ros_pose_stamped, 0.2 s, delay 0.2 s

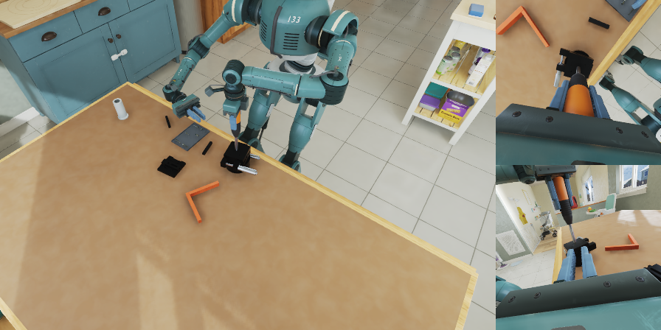R 479 -109 142, 15 99 -3, 99 -15 0, 13. L 482 82 230, 0 0 -100, -93 -37 0, 35. Base. Camera 1115 646 1019, -50 -40 -77, -63 78 0
right_pose: {position: {x: 0.4795, y: -0.1091, z: 0.1416}, orientation: {x: -0.543, y: -0.468, z: -0.528, w: 0.456}}
right_gripper: {position: 0.0127}
left_pose: {position: {x: 0.4817, y: 0.0817, z: 0.2298}, orientation: {x: -0.827, y: 0.562, z: -0.001, w: 0.001}}
left_gripper: {position: 0.0354}
base: {forward: 0.0000, left: 0.0000, turn_left: 0.000}

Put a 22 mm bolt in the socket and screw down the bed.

right_pose: {position: {x: 0.4797, y: -0.1090, z: 0.1414}, orientation: {x: -0.542, y: -0.467, z: -0.528, w: 0.456}}
left_pose: {position: {x: 0.4824, y: 0.0821, z: 0.2247}, orientation: {x: -0.827, y: 0.562, z: -0.001, w: 0.001}}
left_gripper: {position: 0.0257}
